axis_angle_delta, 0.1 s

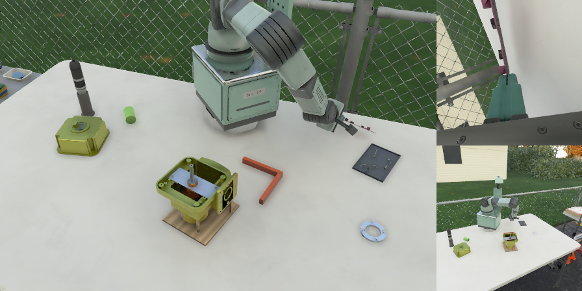R -288 220 51, -74 -35 -57, 52 24 -82, 1. Camera 514 995 810, -32 -69 -65, -91 42 0

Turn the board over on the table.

position: 0.9 -1.9 -0.3; rotation: 0.07 0.06 -1.00 0.5; gripper: 0.3
